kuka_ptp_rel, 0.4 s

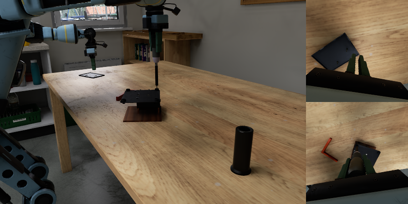R joints 122 41 -92 91 -85 92 50, 547 -232 243, 1 0 -100, 0 -100 0, 35. L joints 69 60 -46 79 -105 88 -12, 508 480 63, 0 -10 -100, -38 -92 9, 10. Torso joints 427. Base. Camera 51 -1098 356, 46 83 -31, 87 -49 -2

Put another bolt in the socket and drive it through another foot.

R: GRIP(0.0)
L: PTP_REL {A1 -0.17, A2 -1.34, A3 -1.76, A4 -5.28, A5 -4.93, A6 -2.34, A7 0.07}
